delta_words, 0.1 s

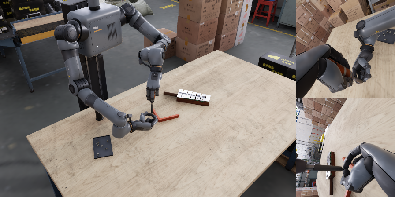R 14 900 1075, 38 -8 92, 83 47 -30, 0, tips 18 40 107, 25 53 108, 6 45 64, -14 43 56. L 13 775 1070, 1 100 3, 15 -3 99, 21, tips 17 -26 123, 25 -63 125, 6 -65 124, -14 -43 56. Base. Camera 991, 0 59 81, 100 1 0

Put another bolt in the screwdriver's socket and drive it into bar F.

R right 0t501503498i500497497m500500500r500500500 L up 1 away 1 cw 16 close 15t504467487i499515495m500514494r500500500 B500500500
